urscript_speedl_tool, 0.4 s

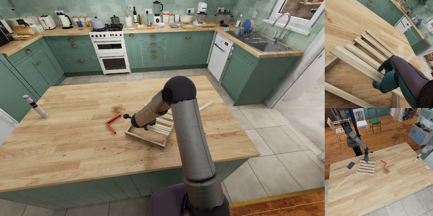R -97 719 529, 1 100 0, 36 0 93, 16, tips 15 25 124, 15 68 125, 7 45 64, -10 42 56, -22 41 51. Base. Camera 790, 0 71 71, 100 0 0

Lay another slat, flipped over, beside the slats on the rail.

speedl(in_tool([0.002, -0.002, 0.007, 0.00, -0.01, 0.00]), a=5)
rq_move(253)
set_thumb([0.000, 0.000, 0.000])
set_index([0.000, 0.000, 0.000])
set_middle([0.000, 0.000, 0.000])
set_ring([0.000, 0.000, 0.000])
set_little([0.000, 0.000, 0.000])
set_base([0.000, 0.000, 0.000])
